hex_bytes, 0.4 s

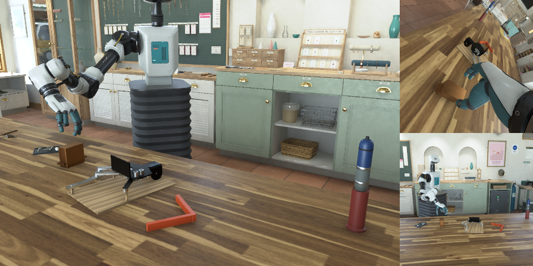R -485 339 1259, 0 100 0, 86 0 -51, 66, tips 15 6 124, 24 87 125, 6 87 125, -10 40 66, -21 39 59. Base. Camera 474, 0 27 96, 100 0 0

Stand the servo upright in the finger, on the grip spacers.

7F87FF9FF80180882A502800800800800800800800800800800800800800800800800800800
